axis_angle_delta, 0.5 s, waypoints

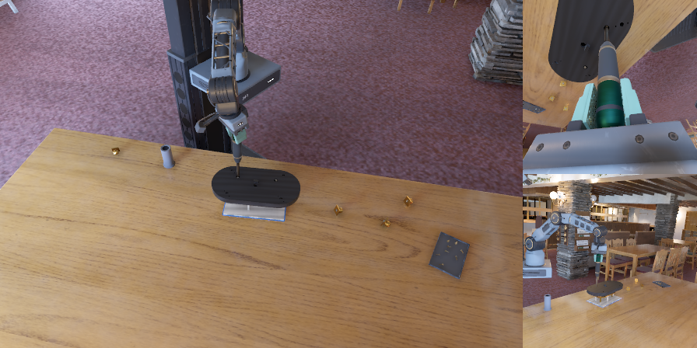R 459 -381 296, 4 20 -98, -97 23 0, 30. Base. Camera 1105 -1019 1088, -44 52 -73, 75 66 1

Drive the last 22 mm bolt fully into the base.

position: -0.2 -0.7 1.4; rotation: -0.42 -0.45 0.79 0.3; gripper: 0.1
base: 0.0 0.0 0.0
